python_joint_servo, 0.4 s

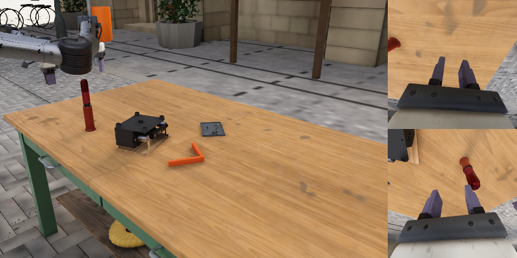R joints 76 34 -74 107 81 -101 13, 498 -131 1042, 0 0 -100, -84 54 0, 50. L joints 66 53 -85 130 71 -82 77, 377 189 937, 1 -11 -99, -1 99 -11, 32. Torso joints 368. Base. Camera 78 -1546 1363, 50 78 -39, 84 -54 -2
right.servo_j([1.330, 0.599, -1.288, 1.862, 1.413, -1.766, 0.222])
right.gripper.move(0.050)
left.servo_j([1.154, 0.931, -1.476, 2.268, 1.242, -1.439, 1.341])
left.gripper.move(0.032)
torso.move(0.368)
base.move(0.000, 0.000, 0.000)

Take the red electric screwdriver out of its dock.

right.servo_j([1.348, 0.517, -1.349, 1.938, 1.423, -1.744, 0.194])
left.servo_j([1.177, 0.955, -1.500, 2.250, 1.237, -1.520, 1.301])
torso.move(0.369)
